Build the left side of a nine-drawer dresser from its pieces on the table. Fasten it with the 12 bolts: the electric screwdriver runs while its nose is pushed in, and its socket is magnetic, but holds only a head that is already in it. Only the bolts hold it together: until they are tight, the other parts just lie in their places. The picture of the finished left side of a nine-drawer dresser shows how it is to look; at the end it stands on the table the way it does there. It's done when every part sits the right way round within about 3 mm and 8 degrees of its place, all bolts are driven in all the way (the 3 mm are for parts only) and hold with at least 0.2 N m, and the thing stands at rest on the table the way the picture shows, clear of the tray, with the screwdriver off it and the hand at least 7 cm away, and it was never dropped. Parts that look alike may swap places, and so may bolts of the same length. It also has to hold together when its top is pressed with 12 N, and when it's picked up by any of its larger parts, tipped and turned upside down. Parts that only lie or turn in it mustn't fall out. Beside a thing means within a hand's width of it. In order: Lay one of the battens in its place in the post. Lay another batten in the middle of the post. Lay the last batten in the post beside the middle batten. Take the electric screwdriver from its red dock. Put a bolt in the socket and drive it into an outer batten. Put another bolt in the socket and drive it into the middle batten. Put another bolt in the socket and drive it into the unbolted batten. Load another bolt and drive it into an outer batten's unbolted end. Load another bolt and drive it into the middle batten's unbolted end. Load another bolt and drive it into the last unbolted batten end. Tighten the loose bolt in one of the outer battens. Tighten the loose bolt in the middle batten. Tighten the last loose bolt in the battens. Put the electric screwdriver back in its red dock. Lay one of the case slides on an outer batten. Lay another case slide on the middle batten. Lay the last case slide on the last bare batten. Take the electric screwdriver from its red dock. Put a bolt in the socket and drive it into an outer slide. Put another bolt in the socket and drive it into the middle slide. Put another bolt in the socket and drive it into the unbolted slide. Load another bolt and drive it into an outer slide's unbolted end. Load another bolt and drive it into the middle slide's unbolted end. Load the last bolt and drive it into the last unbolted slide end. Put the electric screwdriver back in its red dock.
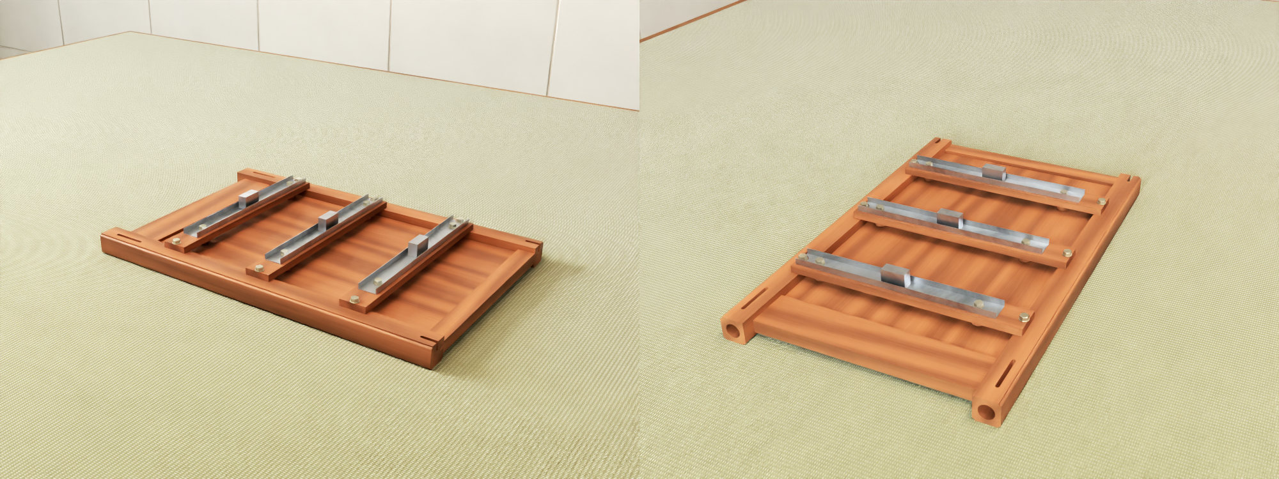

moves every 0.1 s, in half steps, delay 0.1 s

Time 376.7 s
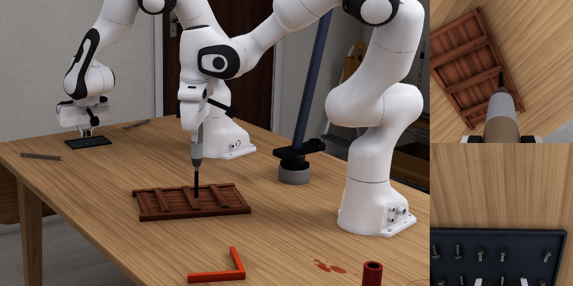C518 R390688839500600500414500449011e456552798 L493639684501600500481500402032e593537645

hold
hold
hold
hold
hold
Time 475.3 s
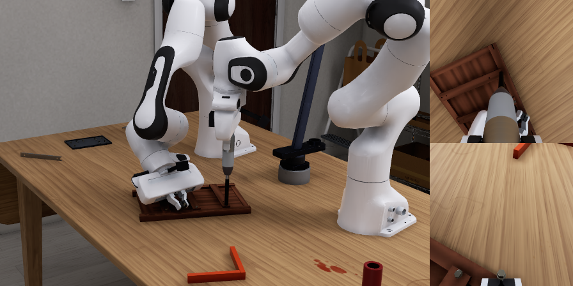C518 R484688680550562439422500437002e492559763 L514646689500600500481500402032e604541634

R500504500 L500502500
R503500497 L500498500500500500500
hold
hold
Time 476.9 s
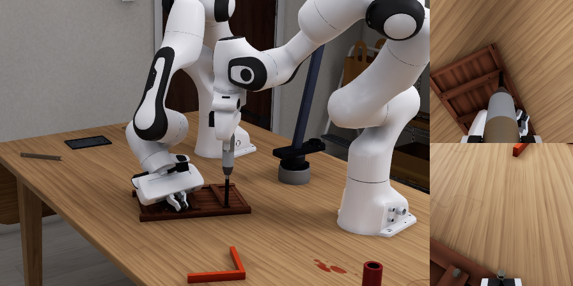C518 R484688680549562439422500437002e492559763 L514646689500600500481500402032e604541634

hold
hold
hold
hold
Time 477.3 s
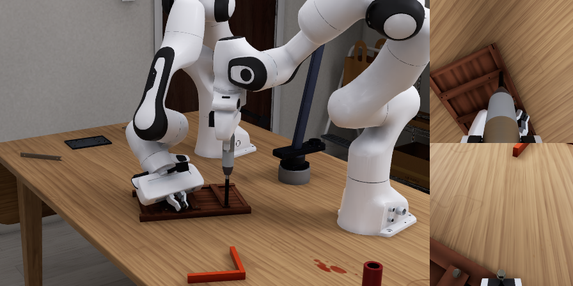C518 R484688680549562439422500437002e492559763 L514646689500600500481500402032e604541634

hold
hold
hold
hold
hold
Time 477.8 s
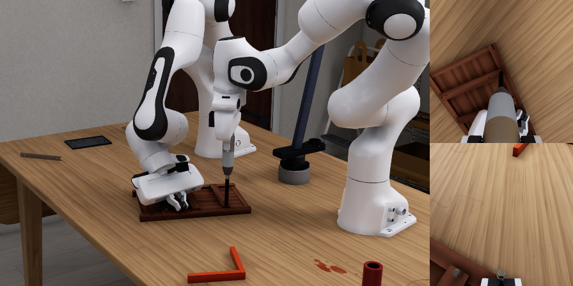C518 R484688680549562439422500437002e492559763 L514646689500600500481500402032e604541634

hold
hold
hold
hold
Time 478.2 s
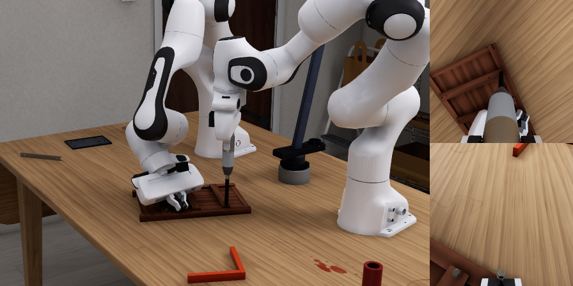C518 R484688680549562439422500437002e492559763 L514646689500600500481500402032e604541634

hold
hold
hold
hold
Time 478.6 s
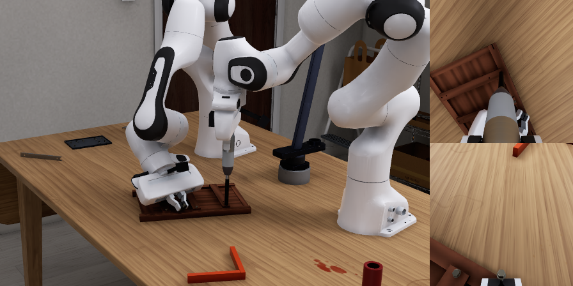C518 R484688680549562439422500437002e492559763 L514646689500600500481500402032e604541634

hold
hold
hold
hold
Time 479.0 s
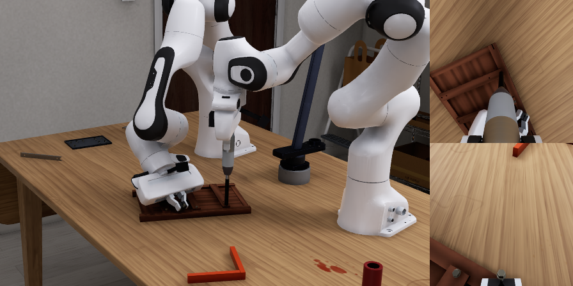C518 R484688680549562439422500437002e492559763 L514646689500600500481500402032e604541634

hold
hold
hold
hold
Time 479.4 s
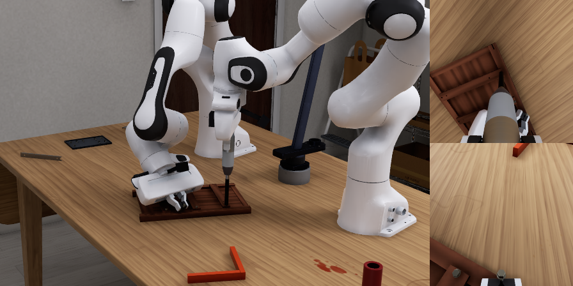C518 R484688680549562439422500437002e492559763 L514646689500600500481500402032e604541634

hold
hold
hold
hold
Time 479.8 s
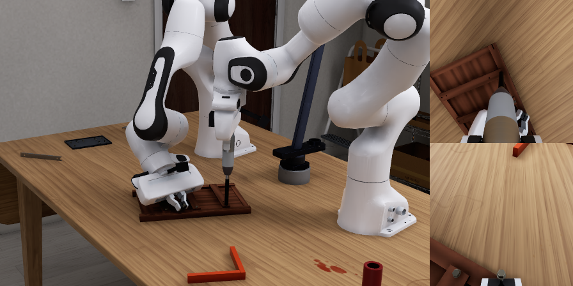C518 R484688680549562439422500437002e492559763 L514646689500600500481500402032e604541634

hold
hold
hold
hold
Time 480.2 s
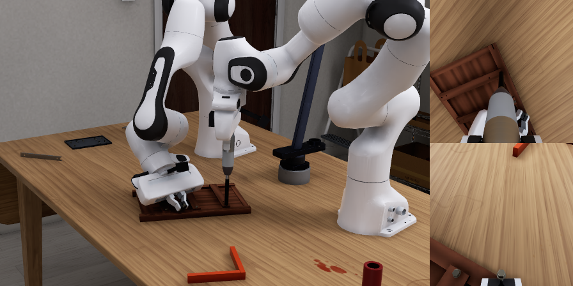C518 R484688680549562439422500437002e492559763 L514646689500600500481500402032e604541634

hold
hold
hold
hold
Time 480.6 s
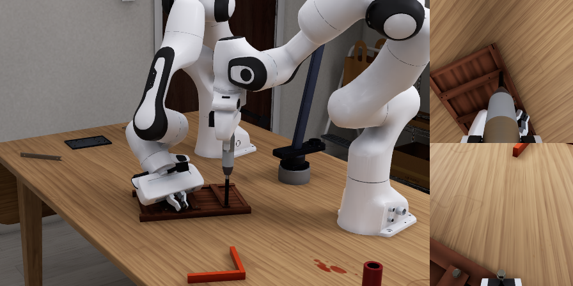C518 R484688680549562439422500437002e492559763 L514646689500600500481500402032e604541634

hold
hold
hold
hold
hold
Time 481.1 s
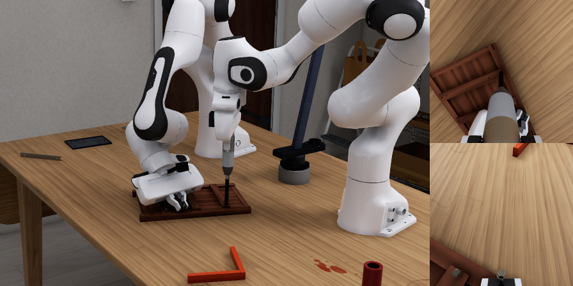C518 R484688680549562439422500437002e492559763 L514646689500600500481500402032e604541634

hold
hold
hold
hold
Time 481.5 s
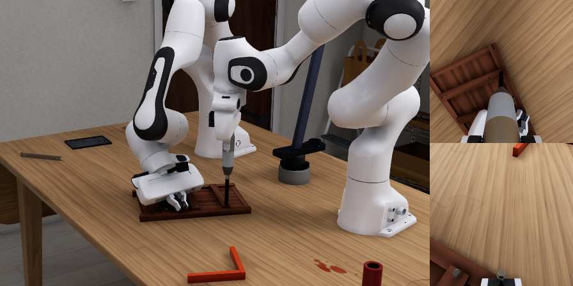C518 R484688680549562439422500437002e492559763 L514646689500600500481500402032e604541634

hold
hold
hold
hold
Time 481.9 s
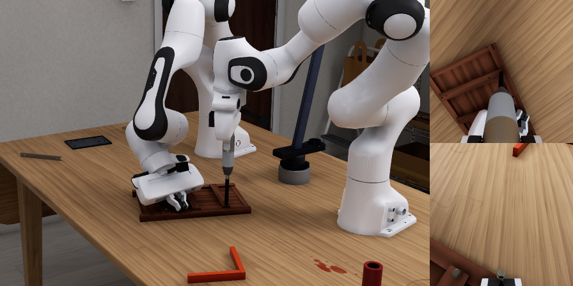C518 R484688680549562439422500437002e492559763 L514646689500600500481500402032e604541634

hold
hold
hold
hold
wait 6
